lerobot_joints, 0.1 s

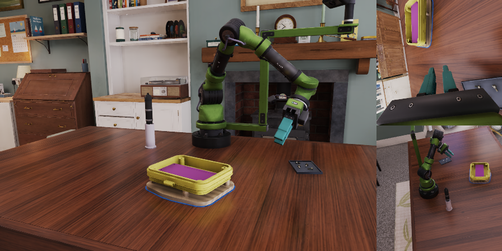R joints -34 38 48 109 -103 100 -1, 263 312 110, 64 -32 -70, -75 -6 -66, 20. Camera 1210 401 343, -90 -38 -20, -38 92 -2
{"j1.pos": -34.4, "j2.pos": 38.3, "j3.pos": 48.0, "j4.pos": 109.4, "j5.pos": -102.5, "j6.pos": 100.0, "j7.pos": -0.7, "grip.pos": 22}

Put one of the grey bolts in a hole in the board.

{"j1.pos": -38.3, "j2.pos": 38.7, "j3.pos": 46.4, "j4.pos": 109.3, "j5.pos": -103.9, "j6.pos": 100.9, "j7.pos": -7.5, "grip.pos": 22}
